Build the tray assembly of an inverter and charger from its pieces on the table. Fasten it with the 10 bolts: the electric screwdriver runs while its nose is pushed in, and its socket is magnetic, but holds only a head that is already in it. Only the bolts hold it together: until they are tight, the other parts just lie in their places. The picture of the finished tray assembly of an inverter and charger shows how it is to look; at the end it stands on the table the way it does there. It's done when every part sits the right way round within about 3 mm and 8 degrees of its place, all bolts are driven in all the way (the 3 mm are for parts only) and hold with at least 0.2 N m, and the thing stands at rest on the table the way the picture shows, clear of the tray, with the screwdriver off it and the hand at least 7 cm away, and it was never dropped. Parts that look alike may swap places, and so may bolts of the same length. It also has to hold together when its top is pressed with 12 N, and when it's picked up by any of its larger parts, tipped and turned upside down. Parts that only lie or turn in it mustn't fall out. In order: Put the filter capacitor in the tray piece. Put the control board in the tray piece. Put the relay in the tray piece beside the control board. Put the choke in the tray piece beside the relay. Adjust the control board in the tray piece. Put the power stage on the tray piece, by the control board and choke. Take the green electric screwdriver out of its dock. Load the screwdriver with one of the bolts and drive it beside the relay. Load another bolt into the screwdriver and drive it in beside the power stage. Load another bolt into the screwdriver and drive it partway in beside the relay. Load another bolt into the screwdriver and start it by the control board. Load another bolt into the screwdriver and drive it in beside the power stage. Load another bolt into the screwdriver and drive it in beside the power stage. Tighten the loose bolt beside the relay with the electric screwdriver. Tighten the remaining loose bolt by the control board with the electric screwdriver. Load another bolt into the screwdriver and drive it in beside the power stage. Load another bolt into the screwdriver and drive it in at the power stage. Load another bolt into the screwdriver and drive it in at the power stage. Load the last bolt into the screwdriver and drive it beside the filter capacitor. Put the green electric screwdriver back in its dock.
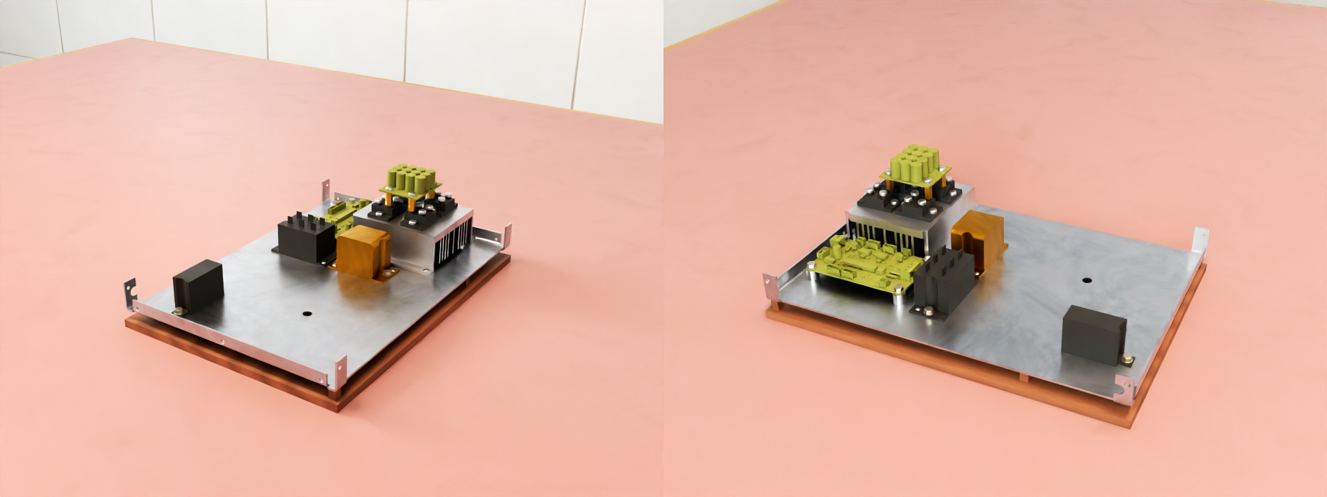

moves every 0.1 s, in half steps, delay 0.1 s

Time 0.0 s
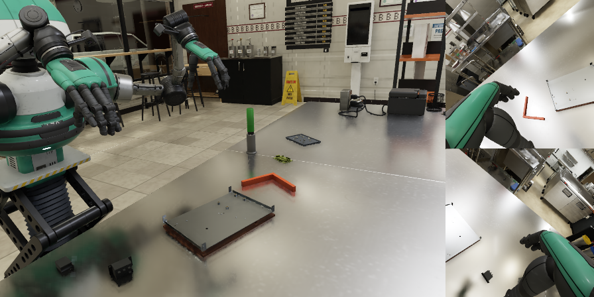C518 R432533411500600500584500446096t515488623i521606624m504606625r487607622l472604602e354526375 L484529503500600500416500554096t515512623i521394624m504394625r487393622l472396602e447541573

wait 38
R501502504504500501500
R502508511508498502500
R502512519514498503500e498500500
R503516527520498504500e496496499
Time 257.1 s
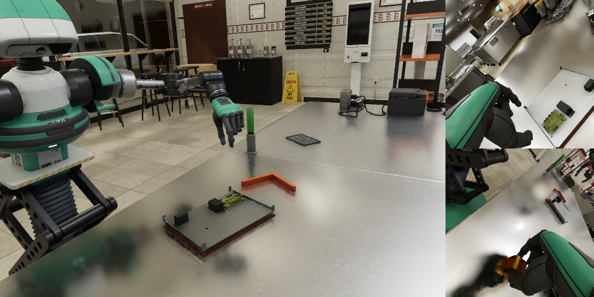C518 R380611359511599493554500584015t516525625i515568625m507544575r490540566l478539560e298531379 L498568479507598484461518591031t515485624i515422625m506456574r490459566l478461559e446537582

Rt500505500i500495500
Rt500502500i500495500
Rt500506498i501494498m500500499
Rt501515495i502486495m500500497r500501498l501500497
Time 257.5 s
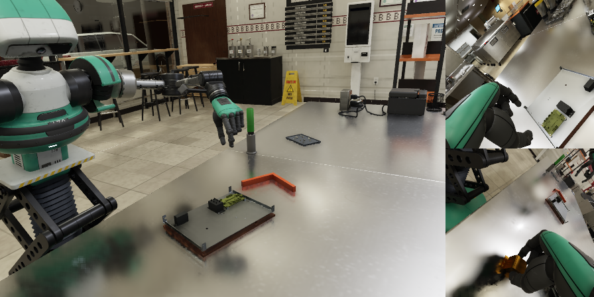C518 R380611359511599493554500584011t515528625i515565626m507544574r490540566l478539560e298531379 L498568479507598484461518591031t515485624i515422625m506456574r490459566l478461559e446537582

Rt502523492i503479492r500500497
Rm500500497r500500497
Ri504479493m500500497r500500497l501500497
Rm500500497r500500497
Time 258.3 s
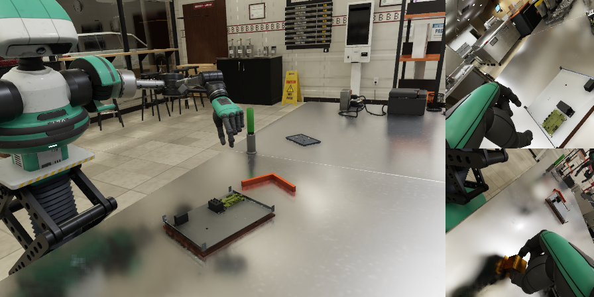C518 R380611359511599493554500584009t515530624i515564625m507544567r490541559l479539553e298531379 L498568479507598484461517591031t515485624i515422625m506456574r490459566l478461559e446537582

Rm500500497
Rm500500497r500501498l500501499
Rm500501498l500501499
Rr500501499
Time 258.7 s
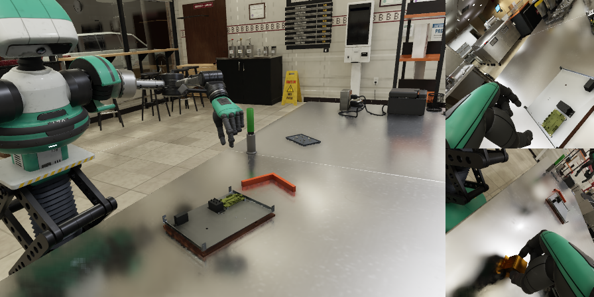C518 R380611359511599493554500584010t516530624i515564625m507545563r490542556l478541551e298531379 L498568479507598484461517591031t515485624i515422625m506456574r490459566l478461559e446537582

Rr499501499l500501500
Rl500501500
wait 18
R500496500
R500492500
R501484496
R504470489
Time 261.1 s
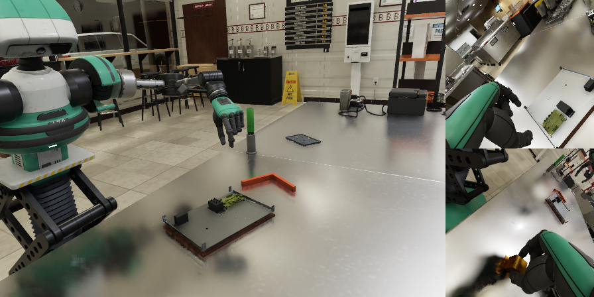C518 R380610359511599493554500584010t516530624i515564625m507545563r489543556l478542551e298531379 L498568479507598484461517591031t515485624i515422625m506456574r490459566l478461559e446537582

R510452480500502500500
R522438470
R538430465500504500500
R555428472500506500500e538518485
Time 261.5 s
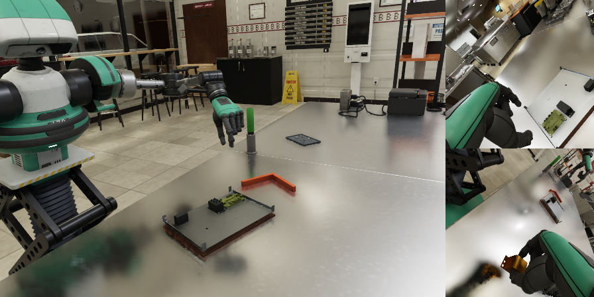C518 R384598353511599493555500583010t516530624i515564625m507545563r489543556l478542551e301532378 L498568479507598484461518591031t515485624i515422625m506456574r490459566l478461559e446537582

R566430485500506502500
R578434499498506502500
R585446513498506500500
R591452525500506498500
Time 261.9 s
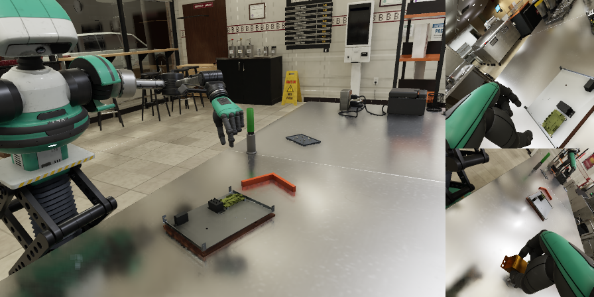C518 R397586352510599492559501581010t516530624i515564625m507545563r489543556l478542551e311537375 L498568479507598484461517591031t515485624i515422625m506456574r490459566l478461559e446537582

R591462533500506500500t501522493
R592470539498506500500
R590474547498506500500
R589478553500506498500
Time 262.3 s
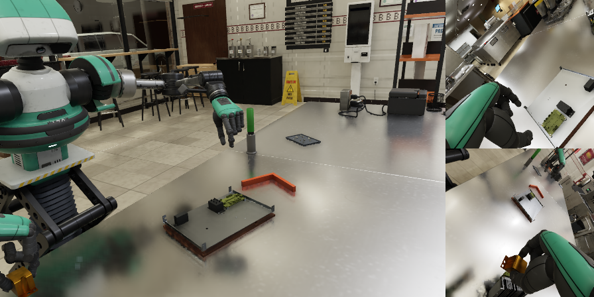C518 R417579359509599492562501579010t515530624i515564625m507545563r489543556l478542551e326541373 L498568479507598484461517591031t515485624i515422625m506456574r490459566l478461559e446537582

R590484559500506498500e563506501
R588490561500506498500
R585492562498506500500
R585494564498506500500
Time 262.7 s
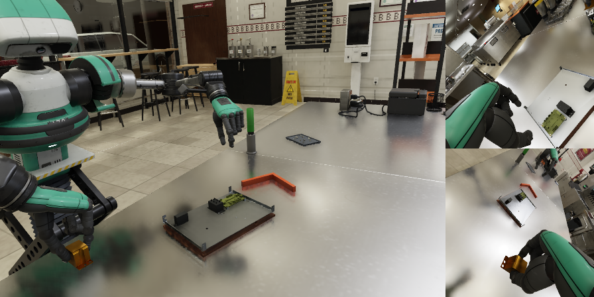C518 R435577371509599492565500576010t515530624i515564625m507545563r489543556l478542551e340543374 L498568479507598484461517591031t515485624i515422625m506456574r490459566l478461559e446537582

R584496568500504498500
R582502570500504498500
R577506571500506498500e563502519
R577508571500506498500
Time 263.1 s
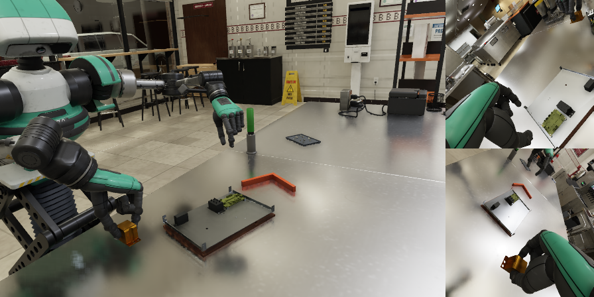C518 R454577388509599491568501573010t515530624i515564625m507545563r489543556l478542551e354544378 L498568479507598484461517591031t515485624i515422625m506456574r490459566l478461559e446537582

R577508573498506498500
R577510573
R575514572500504500500
R573520574500506500500
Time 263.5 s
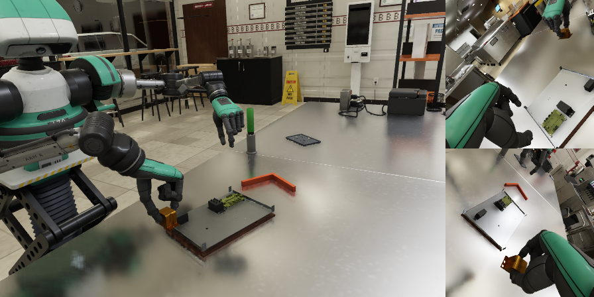C518 R470580403508599491571501571010t515530624i515564625m507545563r489543556l478542551e369545386 L498568479507598484461517591031t515485624i515422625m506456574r490459566l478461559e446537582

R568524577498506498500e558500544
R564526578498504498500
R558528575500504498500
R551530572500504498500t503522492
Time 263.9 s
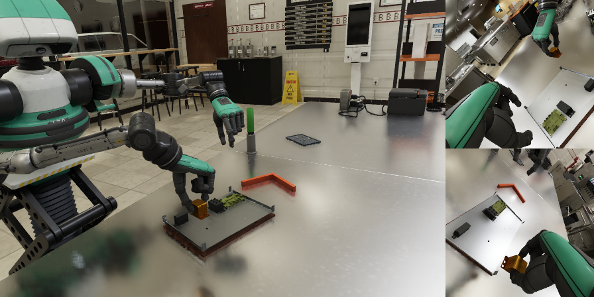C518 R482585417508599490573501568010t515530624i515564625m507545563r489543556l478542551e382545397 L498568479507598484461517591031t515485624i515422625m506456574r490459566l478461559e446537582

R542528564500504498500
R534526554
R527524546498504498500
R522522541t502521493
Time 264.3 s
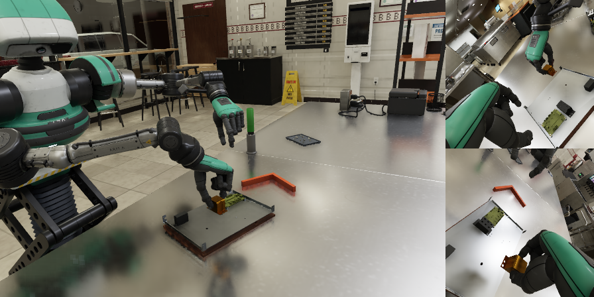C518 R491591430508599490574501567010t516530624i515564625m507545563r489543556l478542551e388546406 L498568479507598484461517591031t515485624i515422625m506456574r490459566l478461559e446537582

R518522540
R514524540500502500500
R512526539e514502523
R509526538
